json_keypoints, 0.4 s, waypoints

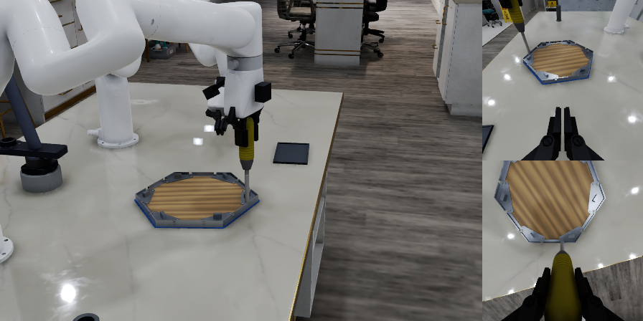R 551 -18 189, 1 0 -100, 33 94 1, 34. L 409 276 94, 0 -85 -52, -100 0 0, 4. Camera 814 -1153 620, -22 89 -39, 97 23 -2
{"right": {"points": [549.4, -18.2, 308.8, 541.7, -43.2, 188.7, 559.6, 7.7, 189.1]}, "left": {"points": [408.3, 378.6, 156.4, 396.6, 276.1, 93.9, 420.6, 276.1, 93.9]}}

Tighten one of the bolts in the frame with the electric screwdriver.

{"right": {"points": [549.0, -17.4, 306.9, 542.8, -24.4, 186.8, 557.9, -10.8, 186.9]}, "left": {"points": [408.3, 378.5, 156.5, 395.1, 276.0, 94.0, 422.1, 276.0, 94.0]}}
